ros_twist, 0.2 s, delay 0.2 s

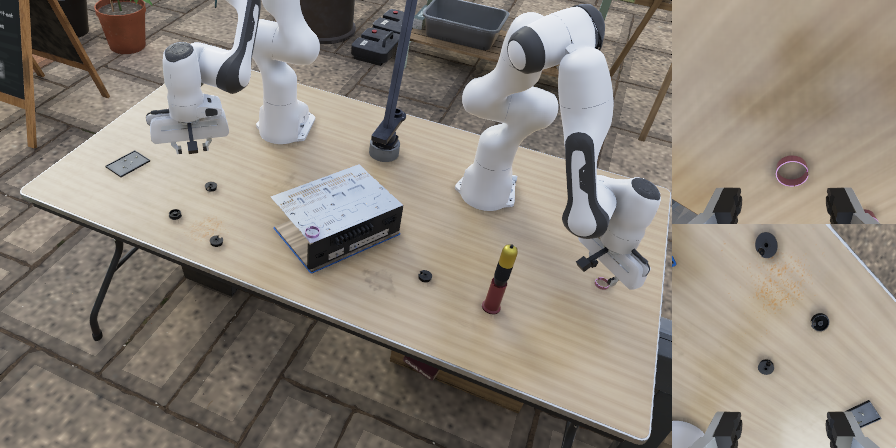R 529 -369 230, 0 0 -100, 64 -77 0, 56. L 310 726 77, 0 -1 -100, -65 -76 1, 56. Camera 1611 505 1215, -68 -28 -68, -42 91 5

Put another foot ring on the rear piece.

right_twist: {linear: {x: 0.000, y: 0.000, z: 0.000}, angular: {x: 0.00, y: 0.00, z: 0.00}}
right_gripper: {position: 0.056}
left_twist: {linear: {x: -0.018, y: 0.004, z: -0.029}, angular: {x: 0.00, y: 0.00, z: 0.00}}
left_gripper: {position: 0.056}
